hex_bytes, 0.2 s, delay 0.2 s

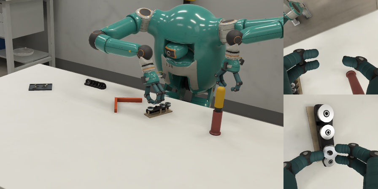R 99 720 1638, 26 90 -36, 51 -44 -74, 18, tips 0 -20 129, 12 15 131, -12 15 131. L 417 643 1663, 0 100 0, 58 0 -81, 41, tips 0 29 129, 12 -29 131, -12 -28 131. Base. Camera 772, 2 38 92, 100 -5 0

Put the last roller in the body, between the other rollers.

7FF7FA82680C803802F86800800800800800800800800800800800800800800800AC5800800800800800800800800800800800800
